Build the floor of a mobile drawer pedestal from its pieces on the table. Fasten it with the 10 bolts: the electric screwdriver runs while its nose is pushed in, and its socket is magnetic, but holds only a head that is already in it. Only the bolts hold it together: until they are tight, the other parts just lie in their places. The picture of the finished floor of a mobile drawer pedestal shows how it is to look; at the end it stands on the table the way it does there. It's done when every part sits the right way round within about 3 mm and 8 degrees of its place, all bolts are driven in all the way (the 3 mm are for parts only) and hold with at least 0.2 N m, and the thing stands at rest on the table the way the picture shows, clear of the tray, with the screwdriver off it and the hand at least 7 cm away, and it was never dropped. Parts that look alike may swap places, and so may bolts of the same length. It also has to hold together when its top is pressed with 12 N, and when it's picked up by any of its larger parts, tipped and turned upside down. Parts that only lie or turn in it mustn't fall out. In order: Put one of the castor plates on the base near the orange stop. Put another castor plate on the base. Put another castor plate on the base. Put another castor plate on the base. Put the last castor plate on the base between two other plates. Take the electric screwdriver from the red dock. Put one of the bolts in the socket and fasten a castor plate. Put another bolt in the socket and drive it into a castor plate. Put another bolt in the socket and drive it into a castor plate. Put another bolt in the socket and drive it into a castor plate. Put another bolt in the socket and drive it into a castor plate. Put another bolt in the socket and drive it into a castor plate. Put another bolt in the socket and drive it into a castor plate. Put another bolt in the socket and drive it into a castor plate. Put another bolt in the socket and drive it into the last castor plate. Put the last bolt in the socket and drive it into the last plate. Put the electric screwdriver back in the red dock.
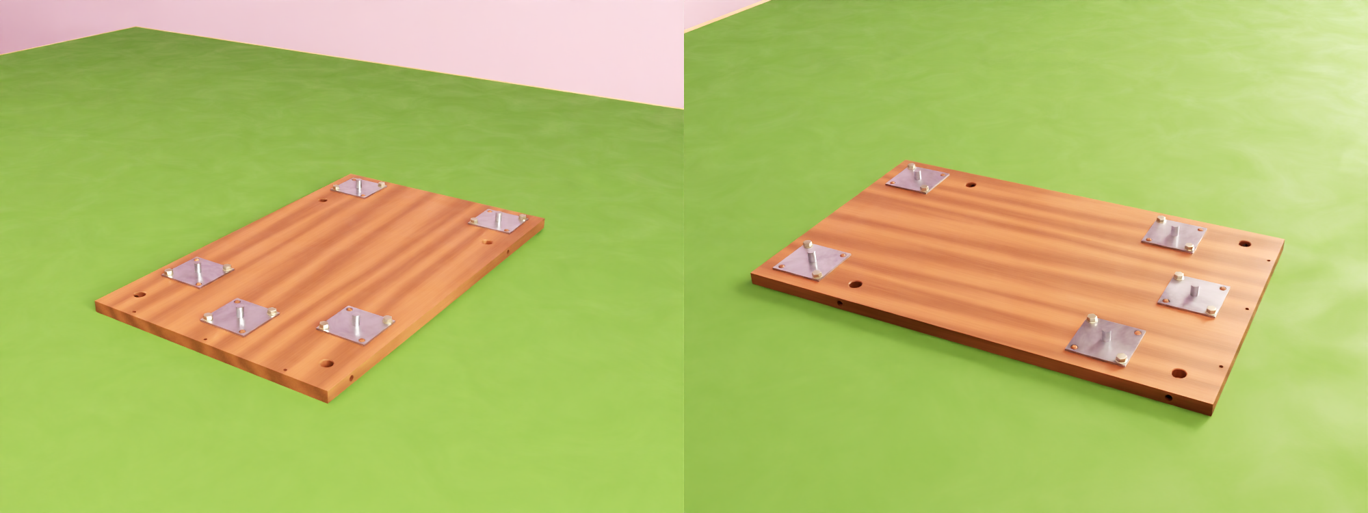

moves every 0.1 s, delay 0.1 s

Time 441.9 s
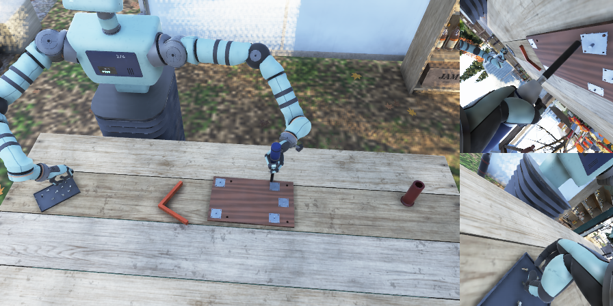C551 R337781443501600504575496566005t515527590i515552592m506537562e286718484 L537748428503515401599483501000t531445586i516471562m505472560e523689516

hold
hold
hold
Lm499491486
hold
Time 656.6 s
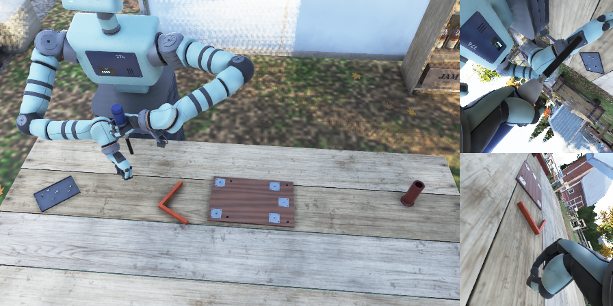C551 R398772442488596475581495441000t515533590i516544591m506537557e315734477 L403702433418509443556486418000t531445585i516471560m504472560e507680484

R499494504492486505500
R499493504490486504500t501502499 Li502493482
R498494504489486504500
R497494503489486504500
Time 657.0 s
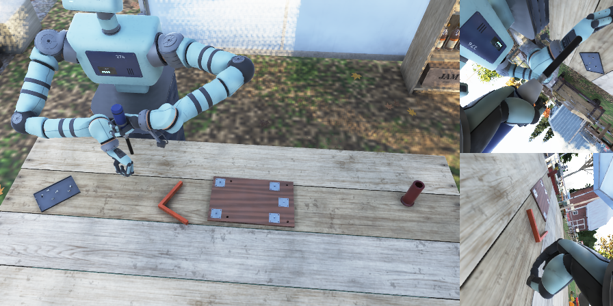C551 R397770443488590459592494462000t515534590i516544591m506537557e312731476 L403702433418508443556486418000t531445585i517471560m504472560e507680484

R498494503489487504500
R498495503488488504500
R498494503487489503500 L499498501m501491487
R498494503486490503500e492497501
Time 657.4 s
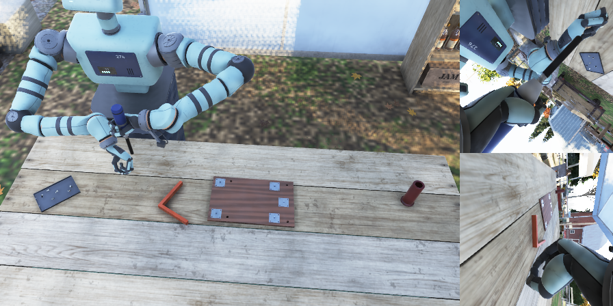C551 R397768442493581441598496482000t515534590i516544591m506537556e308729476 L403702433418509443556486418000t531445585i517471560m504472560e507680484

R498495503484492502500t500502499
R499495502484494502500
R500496502483495502500 Li501493482
R502497502482496501500 Lm500491487
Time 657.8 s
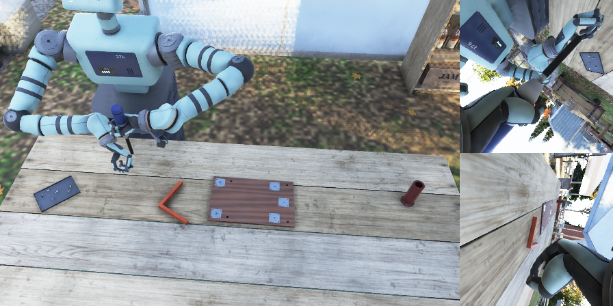C551 R396766441498564423600497494000t515534590i516544591m506537556e306730478 L403702433418509443556486418000t531445585i517471560m505472560e507680484

R504498502482498501500 Lt497493496
R507498500482499501500e508512505
R511498499483499501500 Lm499491487
R514498499484500501500
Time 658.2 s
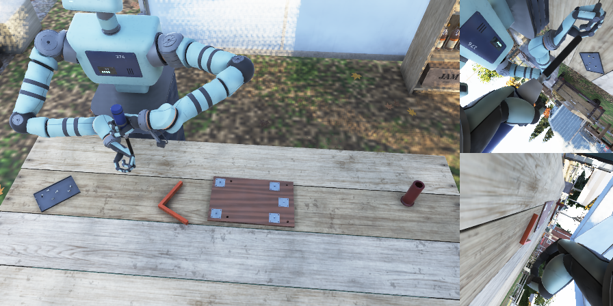C551 R399764440499541409600498498000t515534590i516544591m506537556e307735481 L403702433418509443556486418000t531445586i517471560m505472560e507680484

R515497500487500500500
R515495499489500500500
R514494498492500500500
R513494499495500500500
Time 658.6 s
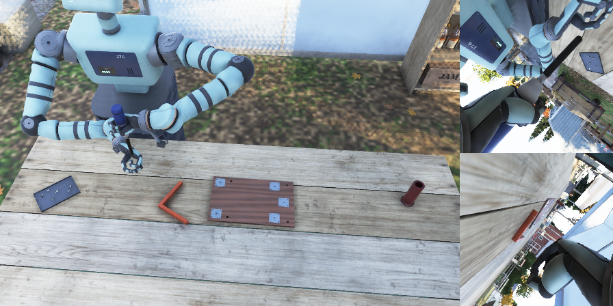C551 R406763438499523403600499498000t515534590i516544591m506537556e314740482 L403702433418509443556486418000t531445586i516471560m504472560e507680484

R509493500
R506493500499499500500
R502494500
hold
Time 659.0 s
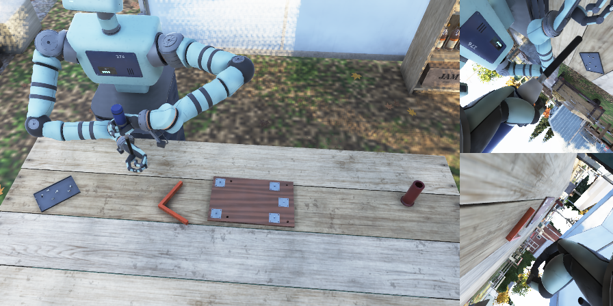C551 R410760438499520402600499499000t515534590i516544591m506537556e319740481 L403702433418509443556486418000t531445586i516471560m504472560e507680484

R499497501 Lm500491487
hold
hold
Lt498492495
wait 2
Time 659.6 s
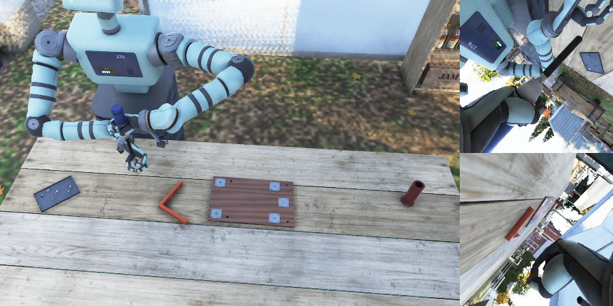C551 R410760437499520402600499499000t515534590i516544591m506537556e319740481 L403702433418509443556486418000t531445586i516471560m505472560e507680484

hold
Lm501491487
Rm500500501
Rt500501500
hold
Ri500499500m500500501
Lm500491487
hold
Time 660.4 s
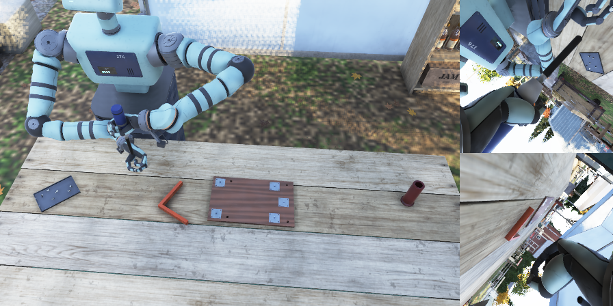C551 R410760437499520402600499499000t515534590i516544591m506537557e319740481 L403702433418509443556486418000t531445586i517471560m505472560e507680484

Li501492483
hold
Lm499491487
L499500502
L499506502
L499514501500500500500
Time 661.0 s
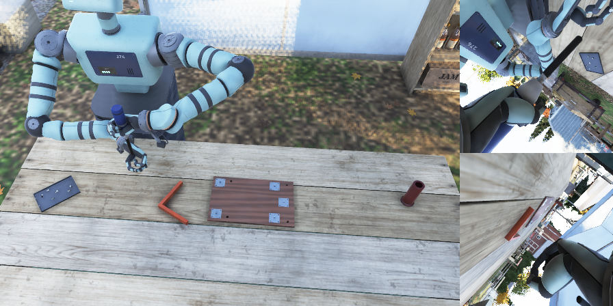C551 R410760437499520402600499499000t515534590i516544592m506537558e319740481 L403703433418508443556486418000t531445586i516471560m504472560e507680484

L499525500
L499531499
L499527501
L498520503e497510496
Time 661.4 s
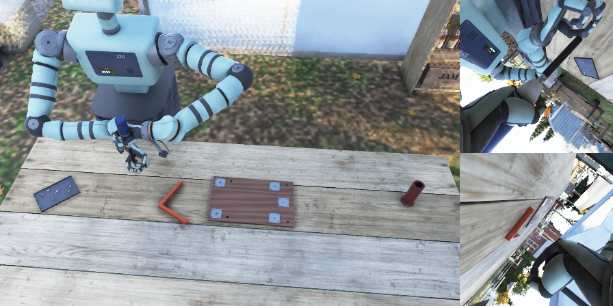C551 R410760437499520402600499499000t515534590i516544592m506537558e319740481 L403715433418508443556486418000t531445586i516471560m504472560e507686483

L499512503
L499505502m500491487
hold
hold
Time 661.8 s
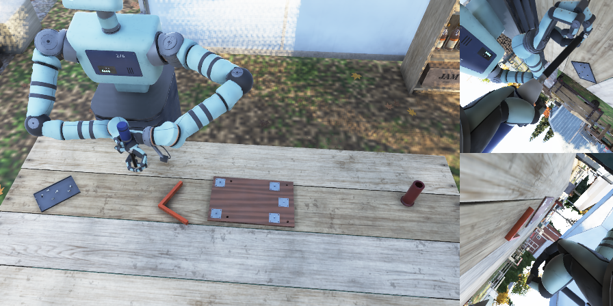C551 R410760438499520402600499499000t515534590i516544592m506537558e319740481 L402720433418508443556486418000t531445586i516471560m504472560e506690482

hold
hold
Lm501491487
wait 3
Rt499501499
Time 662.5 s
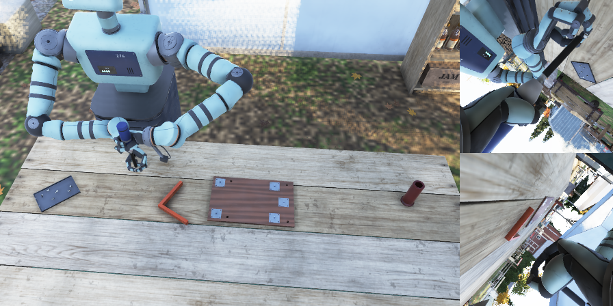C551 R410760437499520402600499499000t515534590i516544592m506537558e319740481 L402720433418508443556486418000t531445586i516471560m505472560e506690482

hold
Li501493482m500491487
hold
hold
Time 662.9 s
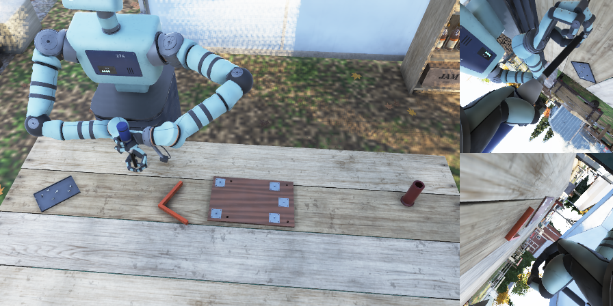C551 R410760437499520402600499499000t514534590i516544592m506537558e319740481 L402720433418508443556486418000t531445586i516471560m505472560e506690482

hold
Lm499491487
hold
hold
Rt501501500
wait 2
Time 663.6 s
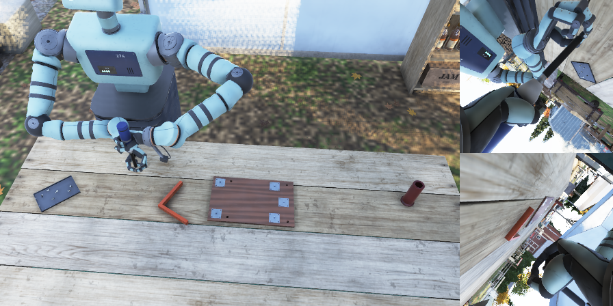C551 R410760437499520402600499499000t514534590i516544592m506537558e319740481 L402720433418508443556486418000t531445586i516471560m504472560e506690482

hold
Lm500491487
hold
hold
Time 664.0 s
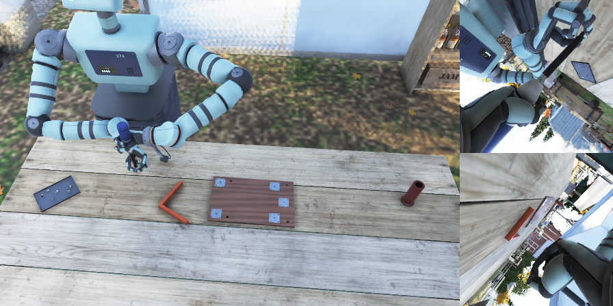C551 R410760437499520402600499499000t515534590i516544592m506537558e319740481 L402720433418508443556486418000t531445586i516471560m504472560e506690482

hold
Ri500498499
Lm501491487
hold
hold
hold
hold
hold
hold
Lm500491487
hold
hold
hold
Lm499491487
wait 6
Lm500491487
hold
hold
L498498502500502500500
R498498501500498500500 L498499502500505500500t497492495
R498498501500496500500e494493493 L497499503500507499500m501491487
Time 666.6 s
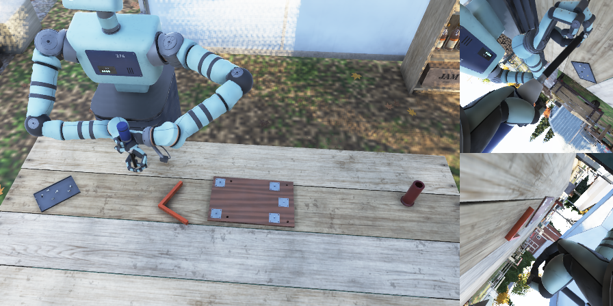C551 R410760438499520402600499499000t515534590i516544592m506537558e319740481 L402720433418508444555486418000t531445586i516471560m504472560e506690482

R498498501499495500500 L497499504500509499500
R499498501500494500500 L497498504501511499500
R499497502500494500500 L497497504500510500500e491498490
R499498502500496500500 L498498505500508500500
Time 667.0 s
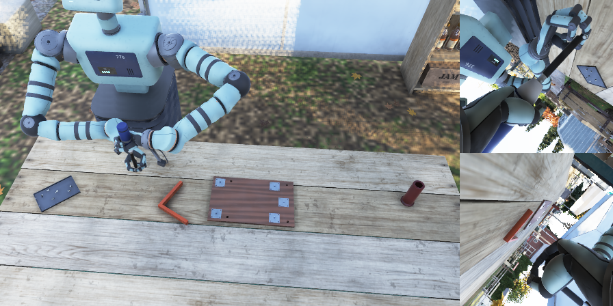C551 R410760437507520402600499507000t515534590i516544592m506537558e316737479 L401720435411508456543487411000t530445586i516471560m505472560e503691479

R499498501500497500500 L498497504500506499500
L498498503500503499500m500491487
hold
hold
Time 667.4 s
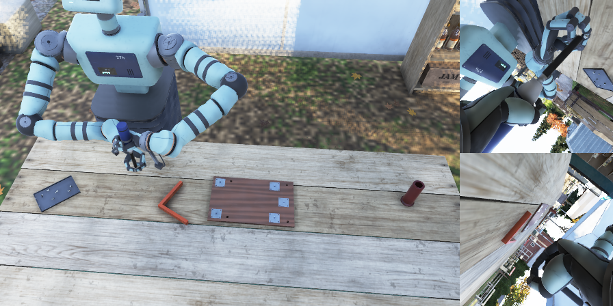C551 R410760437511520403599499511000t515534590i516544592m506537558e314735478 L401720436407508464535486407000t530445586i516471560m505472560e501690476

hold
Li502493483m499491487
hold
hold
Lt498492495
hold
hold
hold
hold
Lm500491487
hold
hold
hold
hold
Li501493482
hold
hold
hold
hold
hold
hold
hold
Lm501491487
hold
hold
hold
Lm500491487
hold
hold
hold
Lm499491487
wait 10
Lm500491487
hold
hold
hold
hold
hold
hold
hold
hold
Lt498492494
hold
hold
hold
hold
Lt498493496m501491487
hold
hold
hold
R500497502501500499500 Lm500491487
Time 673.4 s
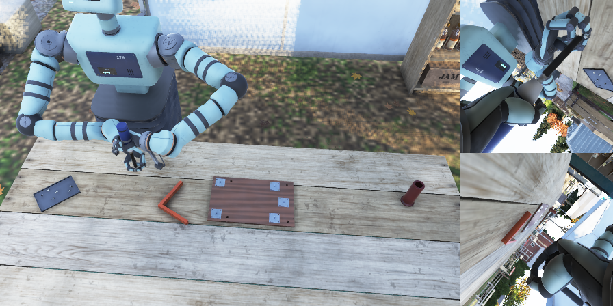C551 R410760437511520403599499511000t515534590i516544592m506537558e314735478 L401720436407508464535486407000t531445585i516471560m505472560e501690476

R501495502502500497500
R502495502502501497500
R502495503502501498500
R500494502501500498500 Lm499491487
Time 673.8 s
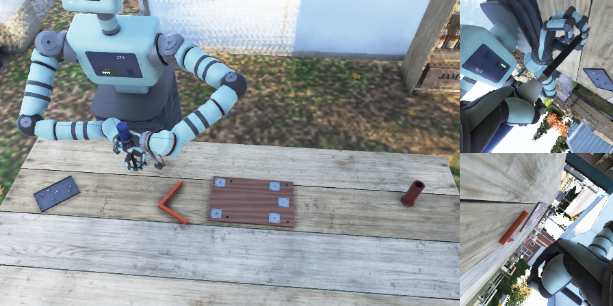C551 R411758438511523403599495511000t515534590i516544592m506537558e315736478 L401720436407508464535486407000t531445585i516471560m505472560e501690476

R499495501500500499500
R499496501
R500496501
hold
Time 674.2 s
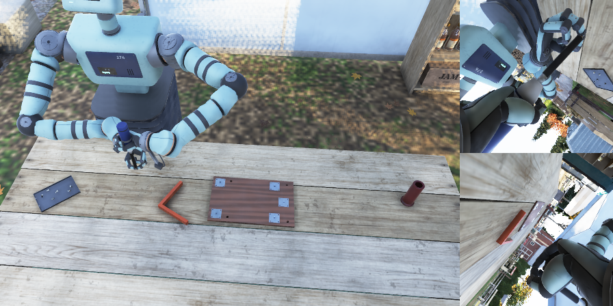C551 R411757438512523403599494511000t515534590i516544592m506537558e315735478 L401720436407508464535486407000t531445585i516471560m504472560e501690476

R499498500
R499498500
R500497501
R500497502
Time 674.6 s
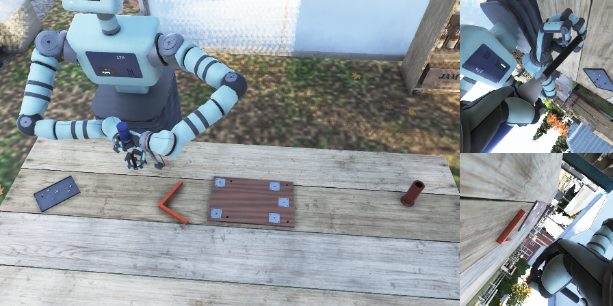C551 R411757438512523403599494511000t515534590i516544592m506537558e315735478 L401720436407508464535486407000t531445585i516471560m504472560e501690476

R500497503
R499498504
R498498504e499497500 Lm500491487
hold
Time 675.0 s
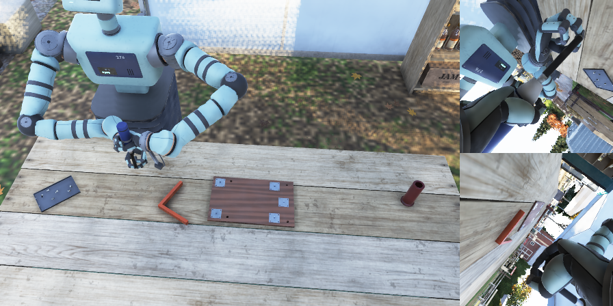C551 R412757439511523403599494510000t515534590i516544592m506537558e315735478 L401720436407508464535486407000t531445585i516471560m504472560e501690476

R498498501
R498498501
R498497500
R498497499
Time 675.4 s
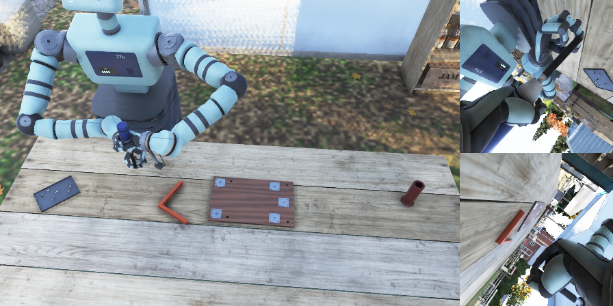C551 R411757439512523403599494511000t515534590i516544592m506537558e315735478 L401720436407508464535487407000t531445585i516471560m504472560e501690476

Li501492483
R499498500
R500498500
hold
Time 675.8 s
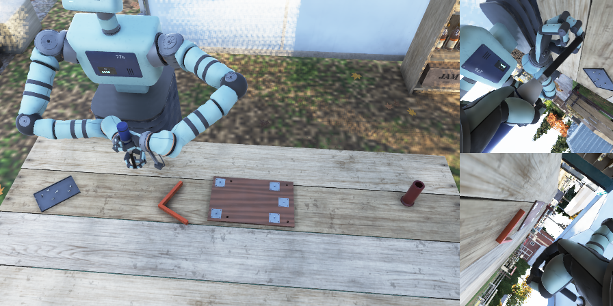C551 R411756438512523403599494511000t515534590i516544592m506537558e314734478 L401720436407507464535486407000t531445585i516471560m504472560e501690476

R500498501t499501500
R500497502
hold
R499499501 Lm501491487
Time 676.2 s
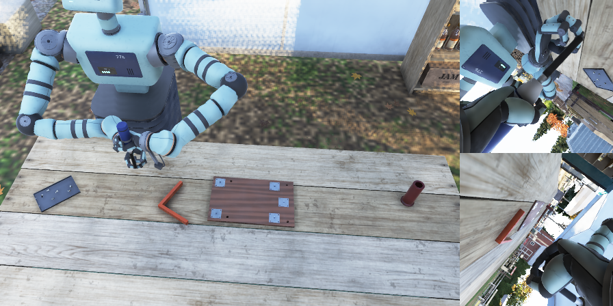C551 R411756438511523403599494510000t515534591i516544592m506537558e315734478 L401720436407508464535486407000t531445585i516471560m504472560e501690476

R499501501t499501499
R499503501
R498505500
R496506500 Lm500491487
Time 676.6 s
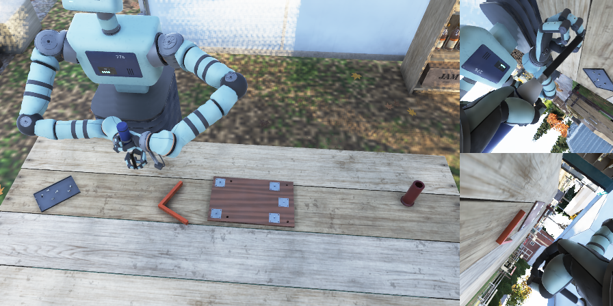C551 R411758438512522403599494511000t514534590i516543591m506537558e315735478 L401720436407507464535486407000t531445585i516471560m505472560e501690476

R494505500t501501499m500500501 Lt497493496
R495503500
R500497501
hold
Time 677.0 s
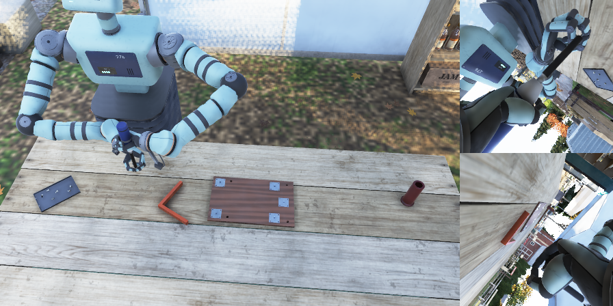C551 R410760438511523403599494510000t514534590i516543591m506537558e313736479 L401720436407508464535486407000t530445586i516471560m505472560e501690476

hold
Lm499491487
hold
hold
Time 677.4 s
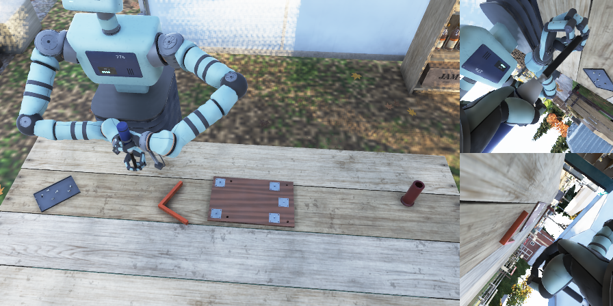C551 R410759438512523403599494511000t515534590i516543591m506537559e314736479 L401720436407508464535486407000t530445586i516471560m505472560e501690476

hold
hold
hold
Lt498492495m500491487
hold
hold
hold
Li502493482
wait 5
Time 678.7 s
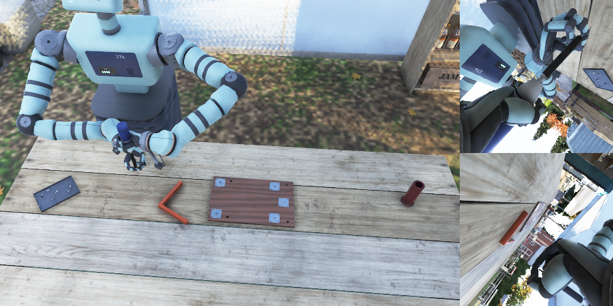C551 R410759438512523403599494511000t515534590i516543591m506537559e314736479 L401720436407508464535486407000t530445586i517471560m504472560e501690476

Lt498492495m501491487
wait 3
Lm500491487
hold
Lt498492495
Lm499491487
hold
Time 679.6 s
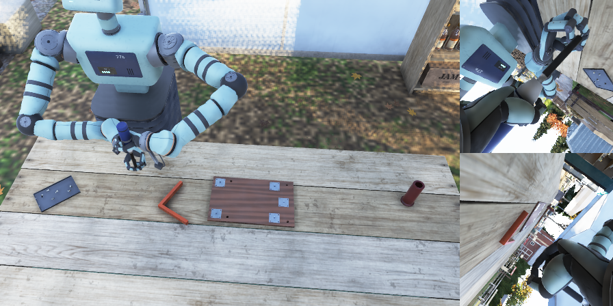C551 R410759438512523403599494511000t515534590i516543591m506537559e314736479 L401720436407508464535486407000t531445586i517471560m505472560e501690476

hold
hold
Li501493483
hold
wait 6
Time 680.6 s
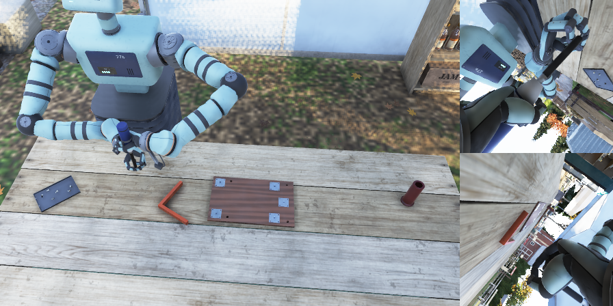C551 R410759438512523403599494511000t515534590i516543591m506537559e314736479 L401720436407508464535486407000t531445586i517471560m504472560e501690476

hold
Lm500491487
hold
hold
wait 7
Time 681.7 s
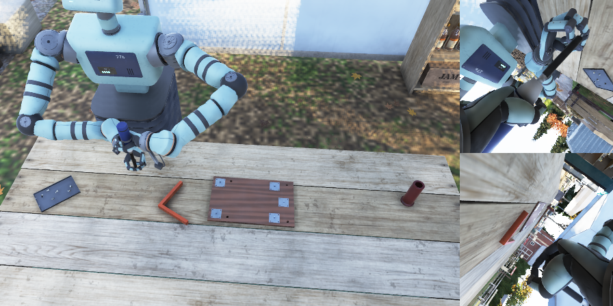C551 R410759438512523403599494511000t515534590i516543591m506537559e314736479 L401720436407508464535486407000t531445586i517471560m505472560e501690476

hold
Lt497492495
Li500492482
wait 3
Li501493482
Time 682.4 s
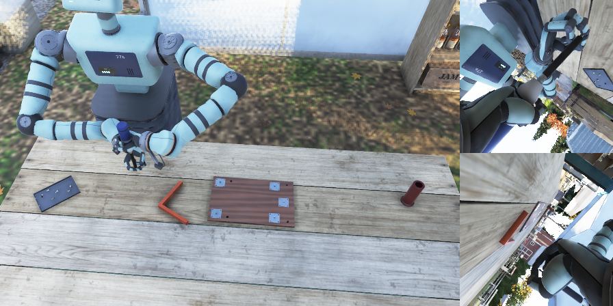C551 R410759438512523403599494511000t515534590i516543591m506537559e314736479 L401720436407508464535486407000t530445586i516471560m504472560e501690476

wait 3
R499499502 Li502493482
R494501501500500501500t501500500i500501500 L504496501
R486504501500500502500t500497500i499505500m500500502 L511495500
R474505500501500503500t500494501i499508501 L521495499
